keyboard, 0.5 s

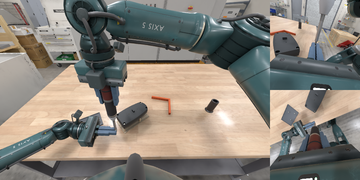R -79 214 216, 0 100 0, 99 0 -17, 34. L -89 396 215, 100 7 0, 0 0 -100, 2. Base. Head 0 39. Camera 1276, 0 63 78, 100 0 0

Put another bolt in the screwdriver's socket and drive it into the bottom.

R> f12 x34 L> z3
